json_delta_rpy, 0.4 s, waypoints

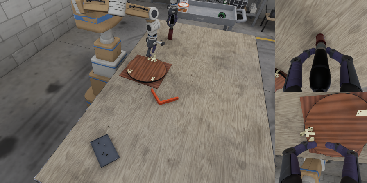R 466 -177 118, -4 19 -98, -13 -97 -18, 21, tips 0 -19 130, 0 19 130. L 492 309 135, 5 1 -100, 64 77 4, 25, tips 0 21 146, 0 -21 146. Base. Camera 762 -1204 824, -25 65 -71, 93 37 1

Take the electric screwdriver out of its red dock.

{"right": {"position": {"x": -0.1, "y": -0.1, "z": 0.1}, "thumb": {"thumb_x": 0.0, "thumb_y": -0.6, "thumb_z": 0.7}, "index": {"index_x": 0.0, "index_y": -0.1, "index_z": -0.3}}, "left": {"position": {"x": -1.0, "y": -0.5, "z": -1.7}, "rotation": {"roll": 0.0, "pitch": 0.1, "yaw": 0.0}, "grip": 0.28, "thumb": {"thumb_x": 0.0, "thumb_y": 6.9, "thumb_z": 0.2}, "index": {"index_x": 0.0, "index_y": -6.2, "index_z": 0.3}}}
